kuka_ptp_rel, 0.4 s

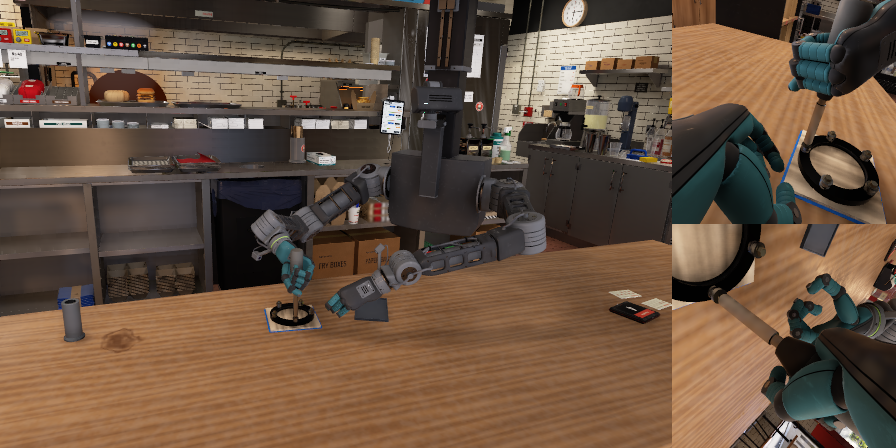R joints 60 25 -36 63 93 -65 -152, 754 -127 139, 84 45 -29, -53 75 -40, 0, tips 37 65 102, 20 36 71, 5 37 69, -9 33 65. L joints 85 24 -100 77 97 -22 48, 639 -77 59, -18 -69 -71, -97 25 0, 5, tips 18 -32 106, 18 -62 107, 7 -43 74, -10 -40 66. Torso joints 185. Base. Camera 1716 474 623, -86 -44 -27, -47 88 3

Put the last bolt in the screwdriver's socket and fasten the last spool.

R: PTP_REL {A1 -0.11, A2 0.00, A3 0.05, A4 -0.10, A5 0.03, A6 0.02, A7 -0.20}
L: GRIP(5.5)
